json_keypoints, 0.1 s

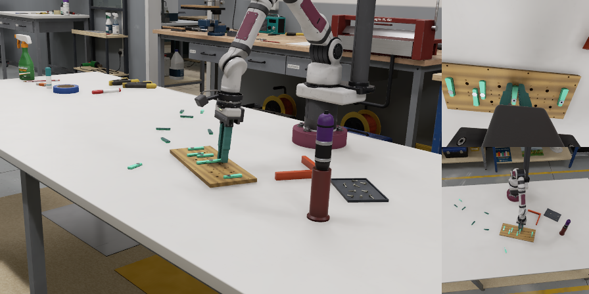R 417 8 792, 7 -4 -100, 32 95 -2, 13. Camera 1346 1030 1213, -64 -71 -27, -75 66 2
{"arm": {"points": [408.6, 13.2, 911.1, 412.0, -7.5, 791.8, 422.5, 23.6, 791.2]}}

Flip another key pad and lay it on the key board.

{"arm": {"points": [407.0, 14.0, 906.9, 410.9, -4.9, 787.6, 420.2, 22.6, 787.1]}}
